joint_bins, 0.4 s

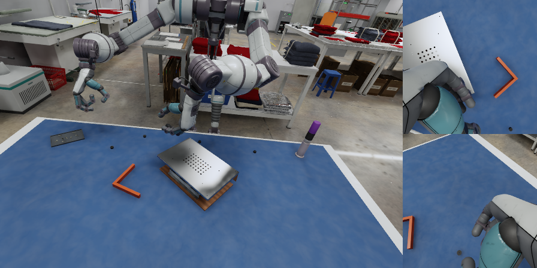R joints 13 58 -1 104 57 -77 73, 602 -495 982, 7 56 -83, 62 -67 -40, 26, tips 24 26 134, 24 91 136, 9 54 93. L joints 69 8 -53 64 70 -93 106, 752 -158 1046, -36 -78 -51, -31 -42 85, 30, tips 21 -33 153, 30 -83 154, 6 -83 155. Torso joints 567. Base. Camera 1365 -19 1461, -80 1 -60, -6 99 10

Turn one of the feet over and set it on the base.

137 127 94 125 91 156 71 39 128 127 128 128 123 128 128 128 127 128 128 128 128 128 128 128 64 128 128 128 128 128 128 128 128 128 128 128 128 128
